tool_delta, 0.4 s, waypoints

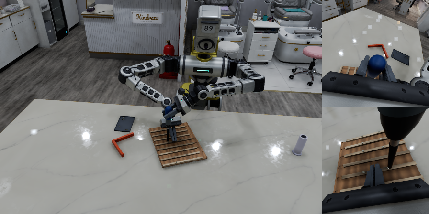R 77 908 1012, 20 67 -71, -96 0 -26, 2. L 26 728 998, -84 53 -15, -18 0 98, 34. Base. Camera 940, 0 57 82, 100 0 0

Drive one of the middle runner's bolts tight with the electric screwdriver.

R497500502500499500504 L500500500500500500466 B500500500
